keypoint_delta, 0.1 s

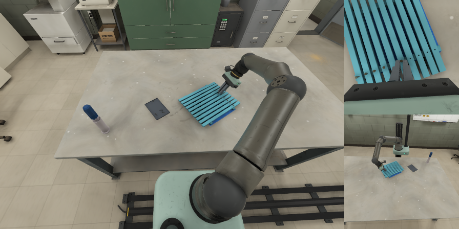R 317 625 626, -43 89 -15, -32 0 95, 6. Base. Camera 671, 0 82 57, 100 0 0

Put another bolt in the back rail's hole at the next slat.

R500502500498500506502500494
